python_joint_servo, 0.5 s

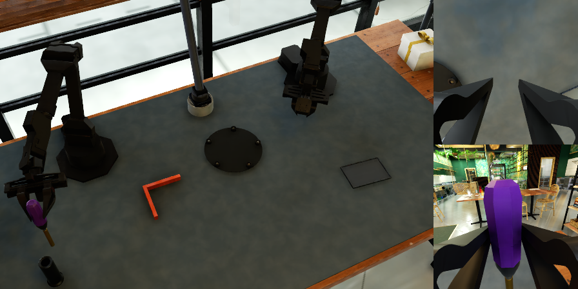R joints -32 -19 128 119 24 56, 464 -639 311, 98 -19 -11, -19 -98 1, 30. L joints 41 -3 109 0 74 0, 312 252 144, 0 0 -100, 65 76 0, 30. Camera 1222 -504 1310, -59 28 -76, 43 90 0
right.servo_j([-0.566, -0.329, 2.232, 2.071, 0.424, 0.981])
right.gripper.move(0.030)
left.servo_j([0.716, -0.047, 1.899, -0.002, 1.292, 0.003])
left.gripper.move(0.030)

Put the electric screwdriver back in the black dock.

right.servo_j([-0.623, -0.193, 2.222, 2.266, 0.481, 0.760])
right.gripper.move(0.020)
